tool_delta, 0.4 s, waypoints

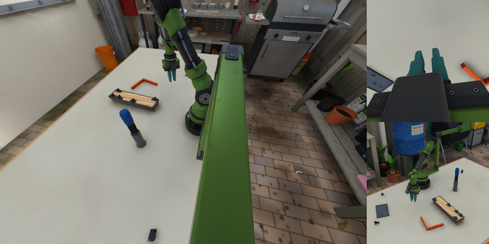R -73 450 713, 1 100 0, -92 0 -39, 18. Camera 540, 0 78 62, 100 0 0

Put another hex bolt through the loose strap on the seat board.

R473361512500500551500
